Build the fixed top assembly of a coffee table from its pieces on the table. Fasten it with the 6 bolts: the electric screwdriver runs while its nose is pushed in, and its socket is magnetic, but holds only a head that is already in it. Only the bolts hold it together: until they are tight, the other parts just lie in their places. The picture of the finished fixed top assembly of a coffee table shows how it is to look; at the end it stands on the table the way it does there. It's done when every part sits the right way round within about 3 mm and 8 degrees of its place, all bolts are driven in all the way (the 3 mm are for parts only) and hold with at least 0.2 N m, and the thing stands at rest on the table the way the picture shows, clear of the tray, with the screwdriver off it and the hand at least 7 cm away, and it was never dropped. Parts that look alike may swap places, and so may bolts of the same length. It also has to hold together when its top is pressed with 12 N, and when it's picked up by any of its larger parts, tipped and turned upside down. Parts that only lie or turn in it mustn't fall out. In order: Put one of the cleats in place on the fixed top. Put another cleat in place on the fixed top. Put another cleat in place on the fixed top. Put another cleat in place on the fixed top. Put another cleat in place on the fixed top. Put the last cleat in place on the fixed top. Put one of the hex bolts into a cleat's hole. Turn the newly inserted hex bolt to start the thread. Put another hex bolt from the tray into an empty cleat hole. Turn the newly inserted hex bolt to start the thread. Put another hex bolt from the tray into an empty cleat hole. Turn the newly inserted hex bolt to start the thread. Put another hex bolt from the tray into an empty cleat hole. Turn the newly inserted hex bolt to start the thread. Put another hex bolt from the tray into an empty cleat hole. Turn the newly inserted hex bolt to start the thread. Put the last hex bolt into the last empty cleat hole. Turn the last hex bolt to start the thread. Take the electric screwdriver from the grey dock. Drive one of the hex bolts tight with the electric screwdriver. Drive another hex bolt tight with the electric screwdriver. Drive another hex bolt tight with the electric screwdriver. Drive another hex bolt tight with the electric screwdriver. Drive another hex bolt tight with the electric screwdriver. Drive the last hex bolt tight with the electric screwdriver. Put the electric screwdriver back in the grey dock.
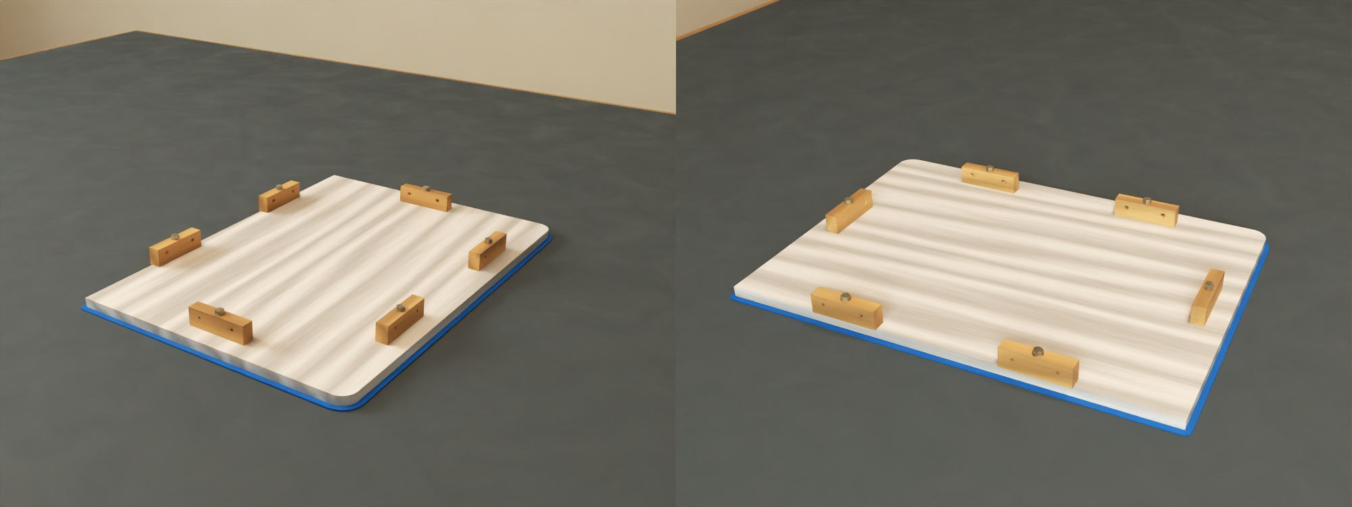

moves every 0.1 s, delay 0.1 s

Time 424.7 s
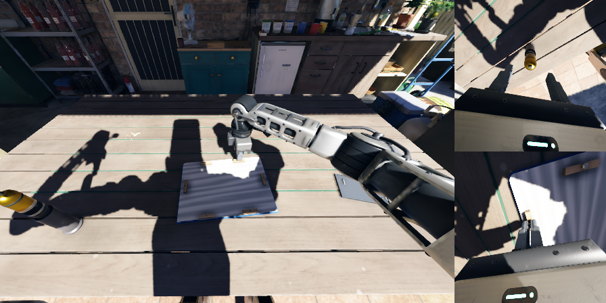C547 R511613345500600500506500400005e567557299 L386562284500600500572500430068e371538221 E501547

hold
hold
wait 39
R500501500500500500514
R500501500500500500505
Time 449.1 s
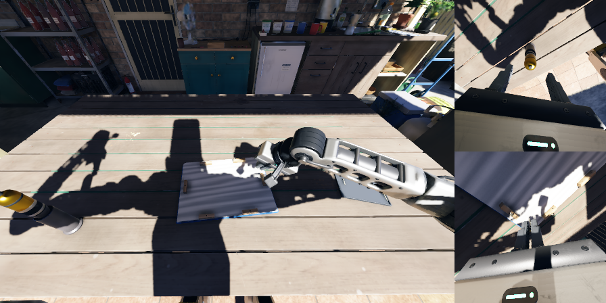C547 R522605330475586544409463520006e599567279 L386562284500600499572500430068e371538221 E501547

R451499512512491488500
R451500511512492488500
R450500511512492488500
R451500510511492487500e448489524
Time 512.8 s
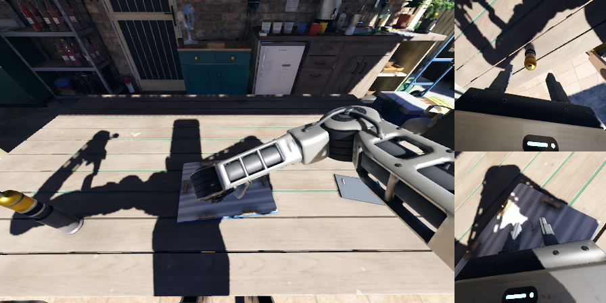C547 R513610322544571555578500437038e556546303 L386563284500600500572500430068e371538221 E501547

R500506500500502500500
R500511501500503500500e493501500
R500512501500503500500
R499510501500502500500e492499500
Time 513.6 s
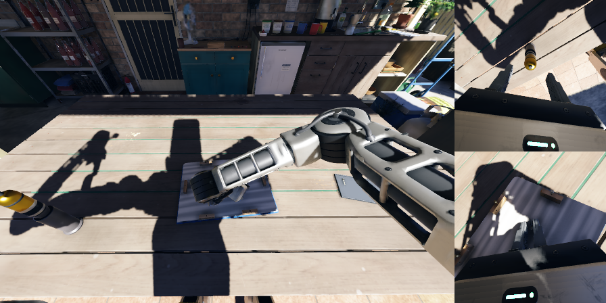C547 R513616322547571553575500434013e552547303 L386563284500600500572500430068e371538221 E501547

hold
hold
R500502500500500500487
hold
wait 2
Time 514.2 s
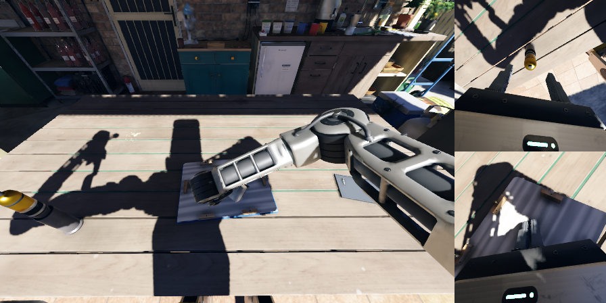C547 R513616322547570553575500433006e552547303 L386563284500600500572500430068e371538221 E501547

hold
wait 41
R500500500498500501500
R499494499496499501500
R496489495492498500500
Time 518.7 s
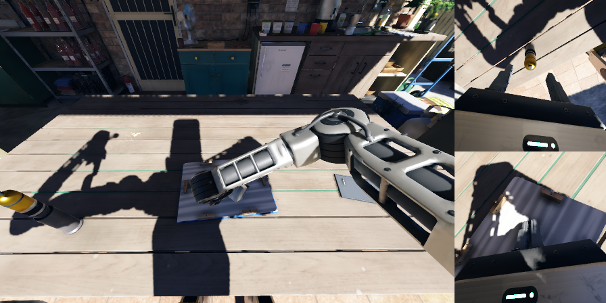C547 R513616322547572552575499434006e553546303 L386563284500600499572500430068e371538221 E501547

R490490489484496501500
R485494484476493502500
R482496480471491503500
R480496479469489504500
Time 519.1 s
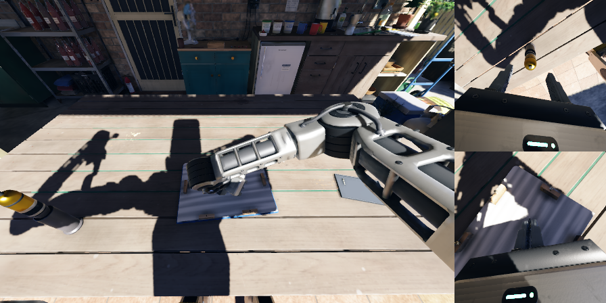C547 R507612316541587529581481445006e554544304 L386563284500600500572500430068e371538221 E501547

R479496478468488506500
R479496478469488508500
R479497478470488510500
R479497478470488511500
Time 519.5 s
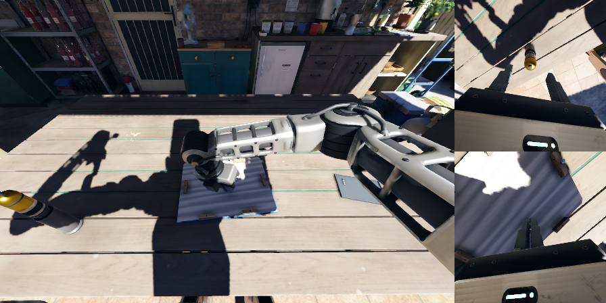C547 R499610307530595497591471469006e553546303 L386563284500600500572500430068e371538221 E501547

R479496477470488512500
R479496477472488513500
R479496478473488515500
R481497481475490515500
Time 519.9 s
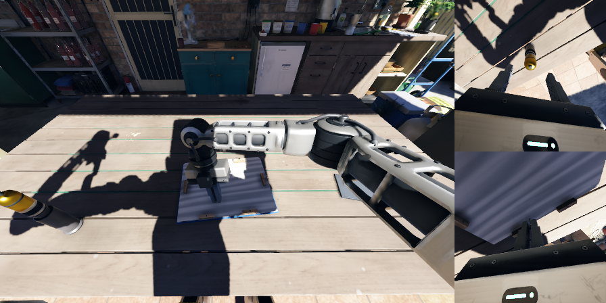C547 R489608296515588455599484502006e550553301 L386563284500600500572500430068e371538221 E501547

R485498486481493512500
R490501490487495508500
R496503495494498504500
R499504498
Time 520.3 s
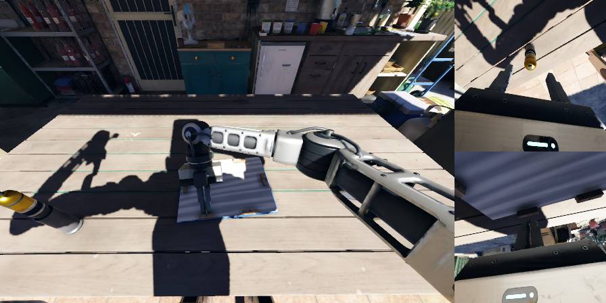C547 R484608291508578438599498511006e546558299 L386563284500600500572500430068e371538221 E501547

R500502500500500500500
hold
hold
hold
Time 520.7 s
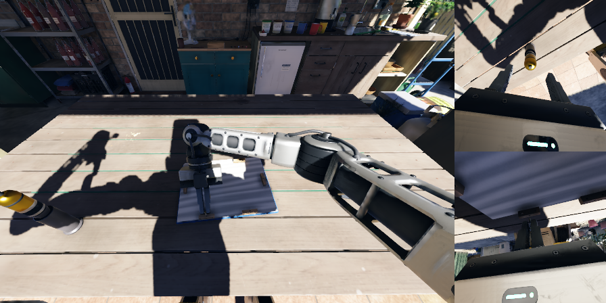C547 R484609291508578438599499511006e546558299 L386563284500600500572500430068e371538221 E501547

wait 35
R500501500
R501503500
R501504500
hold
R500502500
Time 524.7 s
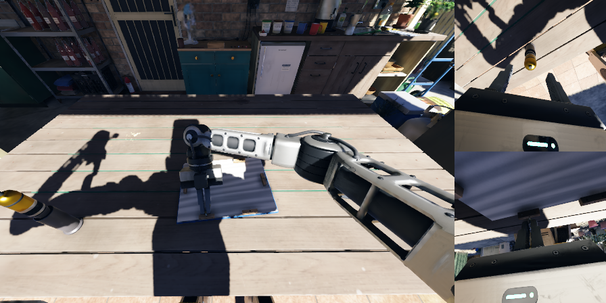C547 R484610291508578438599499511006e546558299 L386563284500600499572500430068e371538221 E501547

hold
R500501500
R500501500
R500502500
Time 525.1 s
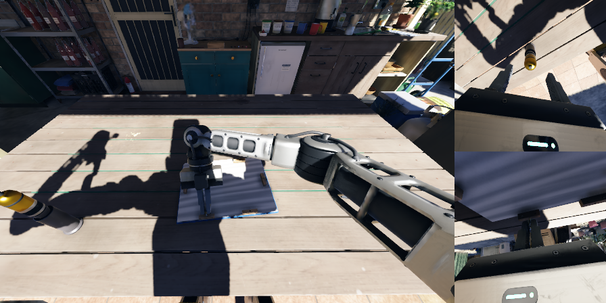C547 R484610291508578438599499511006e546559299 L386563284500600500572500430068e371538221 E501547

hold
R500503500
R500505499
R500505500
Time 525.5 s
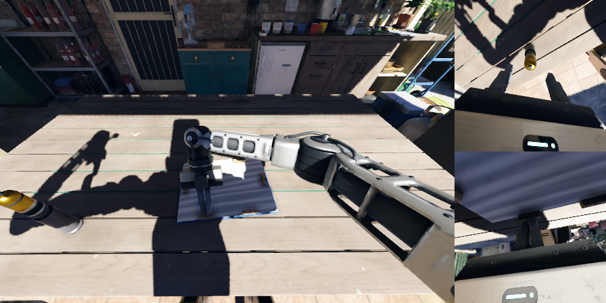C547 R484612291508578438599499511006e546559298 L386563284500600499572500430068e371538221 E501547

R500504501
R500503501
R500502500
R500501500
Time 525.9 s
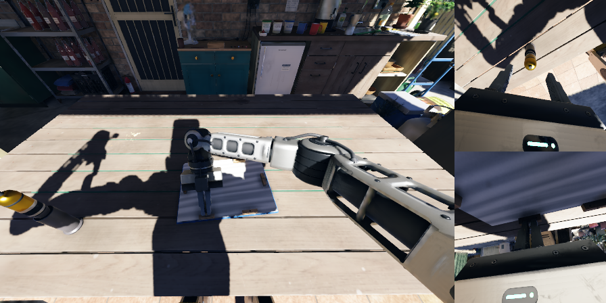C547 R484613291508578438599499511006e546560298 L386563284500600499572500430068e371538221 E501547

R500501500
hold
R500501500
hold
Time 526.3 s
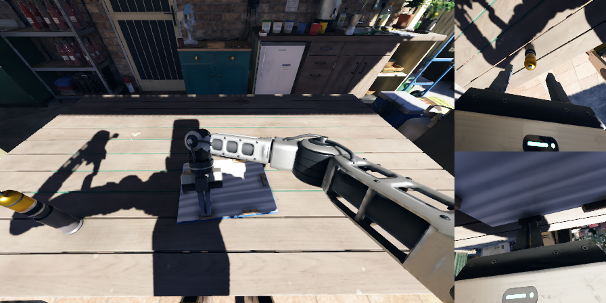C547 R484614291508578438599499511006e546560298 L386563284500600500572500430068e371538221 E501547

hold
hold
hold
hold
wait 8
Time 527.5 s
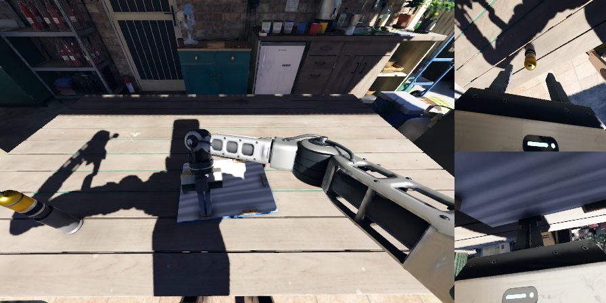C547 R484614291508578438599499511006e546560298 L386563284500600499572500430068e371538221 E501547

R501501500
hold
R500501500500500500514
R500500500500500500506
hold
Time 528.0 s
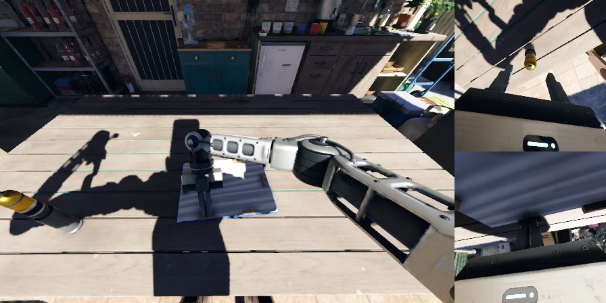C547 R484614291508578438599499511018e546560298 L386563284500600500572500430068e371538221 E501547

hold
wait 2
R500500500500500500509
R500500500501500500500
R500500500503500501500
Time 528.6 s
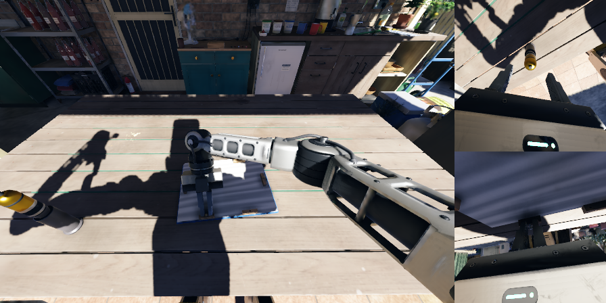C547 R484614291508578438599499511021e546560298 L386563284500600499572500430068e371538221 E501547

R500499500513500502500
R499498499523500503500
R500496498531500504500
R501496497535498504500
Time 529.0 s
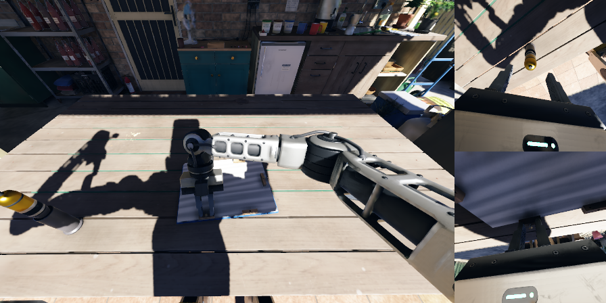C547 R484613291504594466599499511021e553556300 L386563284500600499572500430068e371538221 E501547

R501496497530489506500
R500497498521477506500
R500498499511464504500
R500499499504453501500
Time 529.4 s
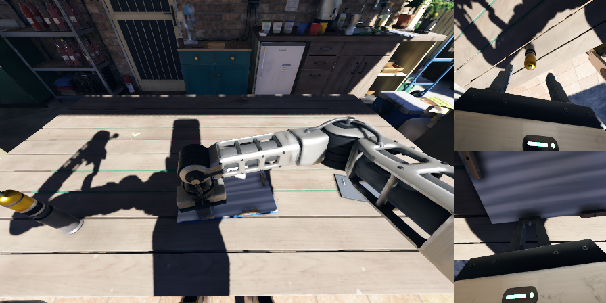C547 R485612290500600498594501535021e555549303 L386563284500600499572500430068e371538221 E501547

R500500500501448500500
R500500500500447500500
R500500500499446500500
R500500500499446500500
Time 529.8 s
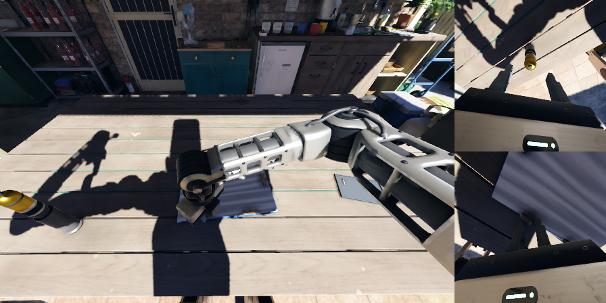C547 R484612290500600500542500591021e555545304 L386563284500600499572500430068e371538221 E501547

R500500501500448500500
R500500500500451500500
R500500500500462500500
R500500500500477500500
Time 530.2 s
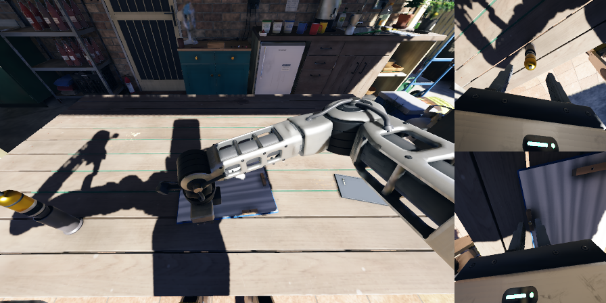C547 R485612290500600500468500595021e554541304 L386563284500600500572500430068e371538221 E501547

R499500500500489500500
hold
R500500500
hold
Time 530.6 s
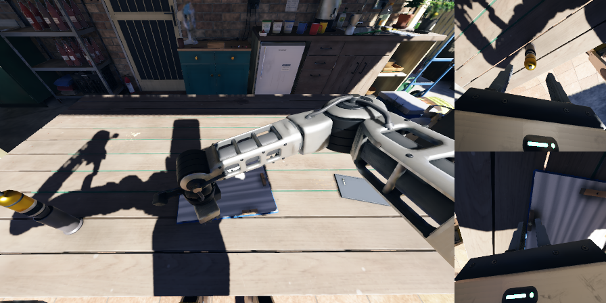C547 R484612290500600500455500589021e553541304 L386563284500600499572500430068e371538221 E501547

hold
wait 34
R500500500500500500495
R500501500
R500502500
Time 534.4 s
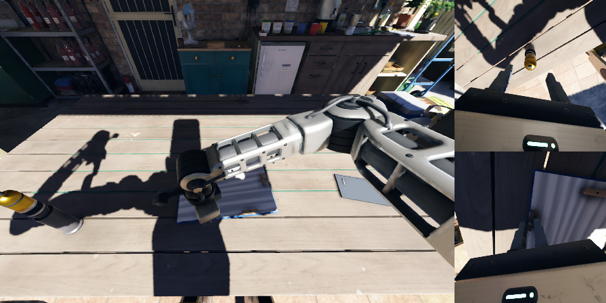C547 R484612290500600500455500589016e554541304 L386563284500600500572500430068e371538221 E501547

hold
R500501500
R500501500500500500484
hold
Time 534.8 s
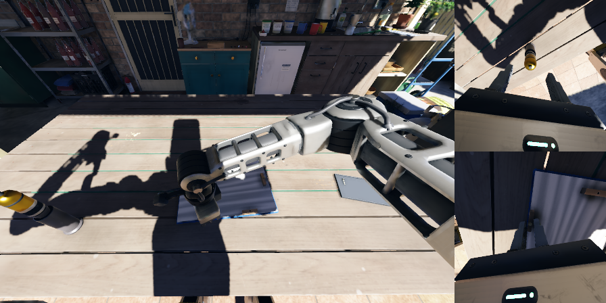C547 R484612290500600500455500589005e554541304 L386563284500600500572500430068e371538221 E501547

R500500500
hold
R500500500500506500500
R500501500500525500500
R500501500500542500500
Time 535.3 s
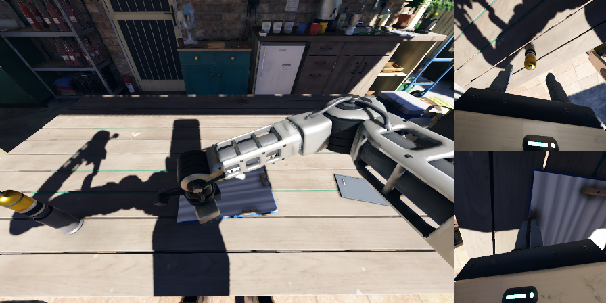C547 R484612290500600500463500593005e554542304 L386563284500600499572500430068e371538221 E501547

R501501500500549500500
R501502500500551500500
R500502500500550500500
R500502499500550500500
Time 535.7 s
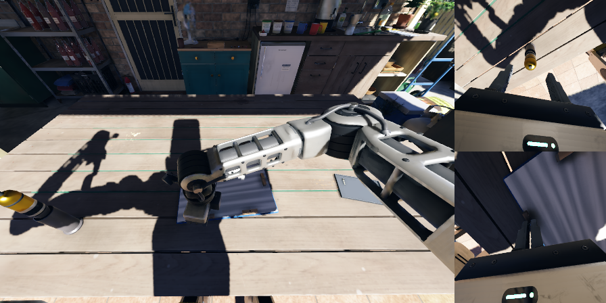C547 R484612290500600500535500594005e555546303 L386563284500600500572500430068e371538221 E501547

R500502500500550500500
R501501499499550500500
R501501499499550500500
R500501499499550500500
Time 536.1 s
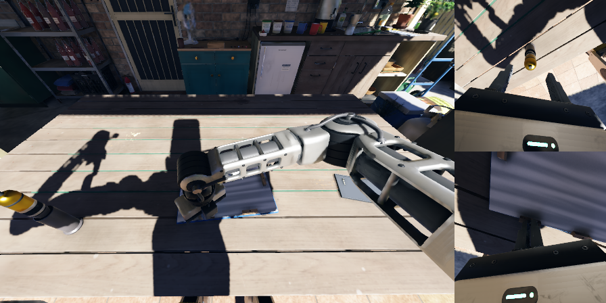C547 R484613290499600500590500544005e556551302 L386563284500600499572500430068e371538221 E501547

R500501499499550500500
R500501499500550500500
R500501499500550500500
R500500500499550500500
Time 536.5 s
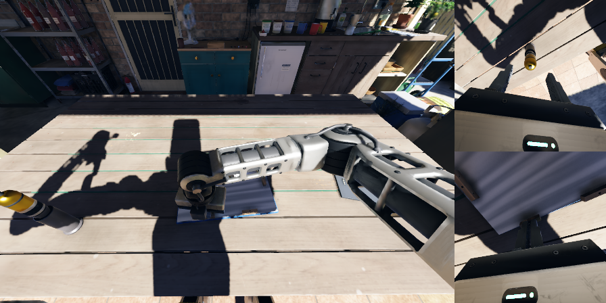C547 R484613290500600501596501471005e556556300 L386563284500600500572500430068e371538221 E501547

R500501500499550500500
R500501500500545500500
R500501500500529500500
R500501500500513500514
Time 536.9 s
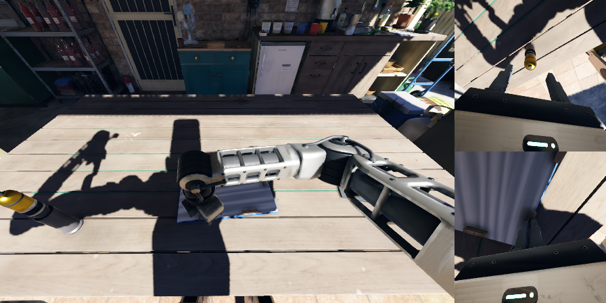C547 R485613290500600500553500415005e556561298 L386563284500600500572500430068e371538221 E501547

R500501500500504500504
hold
hold
R500500500500493500509
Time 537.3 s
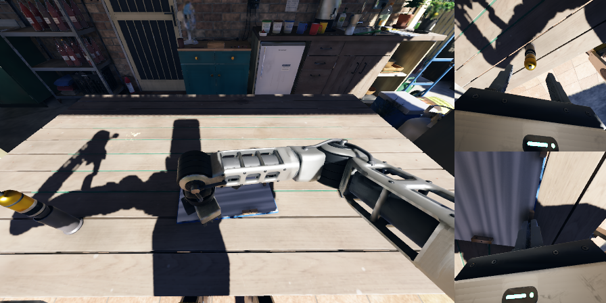C547 R485613290500600500549500413009e556562298 L386563284500600500572500430068e371538221 E501547

R500500500500472500500
R500499500500454500500
R500499500500447500500
R500500499500446500500
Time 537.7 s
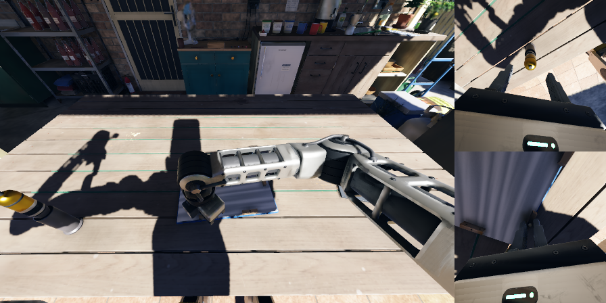C547 R485612290500600500584500445014e556557300 L386563284500600499572500430068e371538221 E501547

R499500500500447500500
R499500501500447500500
R500500501500446500500
R501500500500446500500
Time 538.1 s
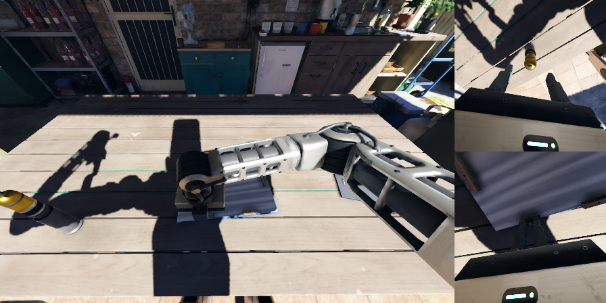C547 R484613290500600500594500533014e555552302 L386563284500600499572500430068e371538221 E501547

R500500499500447500500
R500500499499447500500
R500500500500446500500
R500499500500446500500
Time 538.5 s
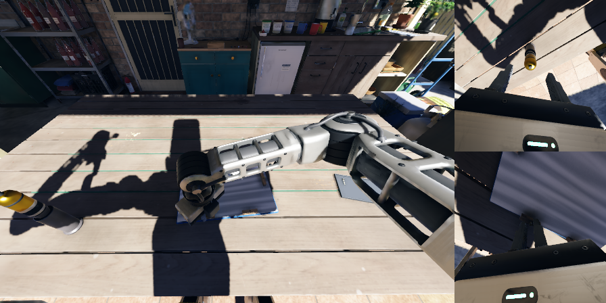C547 R485613290500600500550500586014e555547303 L386563284500600500572500430068e371538221 E501547

R500499500500447500500
R500500500500447500500
R500500500500446500500
R500500500500446500500
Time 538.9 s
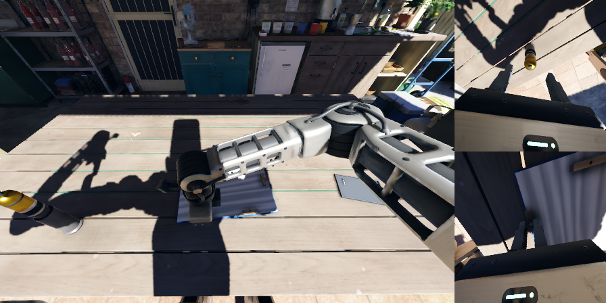C547 R485612290500600500462500593014e554542304 L386563284500600499572500430068e371538221 E501547

R500500500500447500500
R500500500499447500500
R500500500500446500500
R500500500500446500500
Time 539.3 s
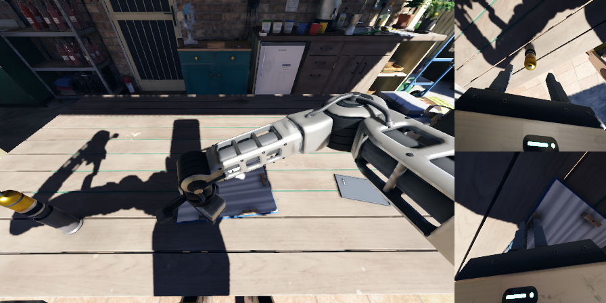C547 R485612290500600500411500546014e553539305 L386563284500600499572500430068e371538221 E501547

R500500500500446500500
R500500501500447500500
R500500500500447500500
R500500500500446500500
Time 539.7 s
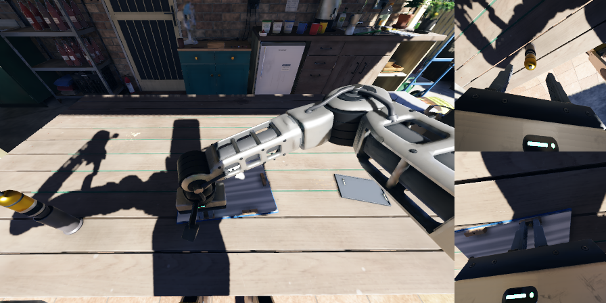C547 R484613290499600500406499467014e552536305 L386563284500600499572500430068e371538221 E501547

R500500500500446500500
R500500500500446500500
R500500500500447500500
R500500500500453500500
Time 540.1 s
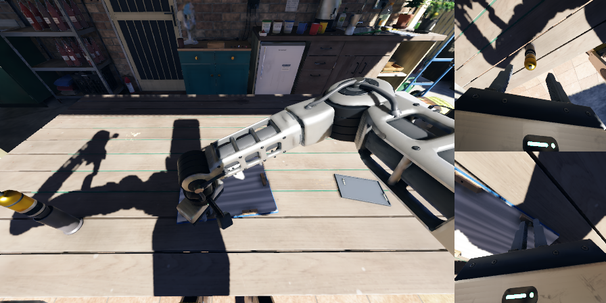C547 R485613290499600500459500409014e551534305 L386563284500600499572500430068e371538221 E501547

R500500500500470500500
R500500500500486500500
hold
hold
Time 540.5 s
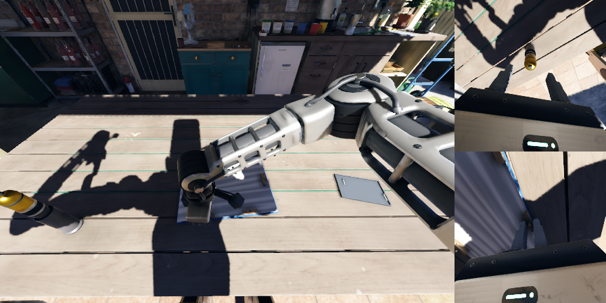C547 R485613290499600500497500400014e551533305 L386563284500600500572500430068e371538221 E501547

hold
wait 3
R500500500500500500486
hold
hold
